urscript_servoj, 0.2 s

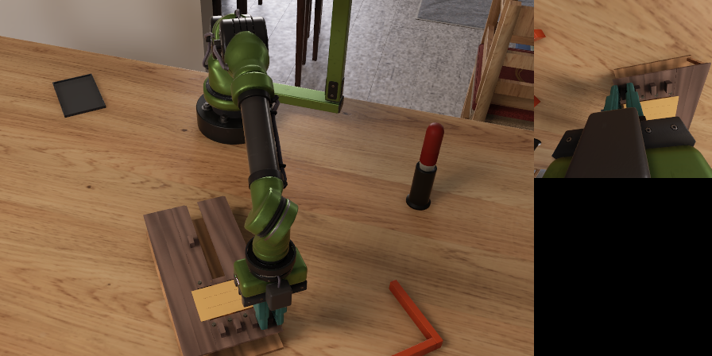R joints -24 57 1 53 -25 83 -35, 522 241 65, 0 0 -100, 59 -80 0, 15. Camera 1050 395 856, -70 -21 -68, -29 96 1
servoj([-0.4215, 0.9926, 0.0256, 0.9273, -0.4383, 1.4488, -0.6131])
rq_move(215)

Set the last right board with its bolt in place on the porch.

servoj([-0.4223, 0.9810, 0.0238, 0.9195, -0.4450, 1.4719, -0.6232])
